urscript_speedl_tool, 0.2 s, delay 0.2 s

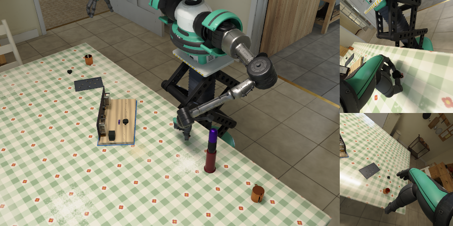R -364 751 1752, 0 100 0, -83 0 -56, 96, tips 15 -12 123, 21 106 124, 4 106 125, -13 107 122, -28 104 102. L 65 1060 1136, 0 100 0, 6 0 -100, 12, tips 17 -28 106, 18 -65 108, 6 -45 63, -11 -43 56, -22 -42 51. Base. Camera 1069, 0 63 77, 100 1 0

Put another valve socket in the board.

speedl(in_tool([0.000, 0.000, 0.000, 0.00, 0.00, 0.00]), a=5) # right
rq_move(0) # right
set_thumb([0.000, 0.000, 0.000]) # right
set_index([0.000, 0.000, 0.000]) # right
set_middle([0.000, 0.000, 0.000]) # right
set_ring([0.000, 0.000, 0.000]) # right
set_little([0.000, 0.000, 0.000]) # right
speedl(in_tool([-0.218, 0.027, -0.019, 0.00, -0.01, 0.68]), a=5) # left
rq_move(255) # left
set_thumb([0.000, 0.000, 0.000]) # left
set_index([0.000, 0.000, 0.000]) # left
set_middle([0.000, 0.000, 0.000]) # left
set_ring([0.000, 0.000, 0.000]) # left
set_little([0.000, 0.000, 0.000]) # left
set_base([0.000, 0.000, 0.00])
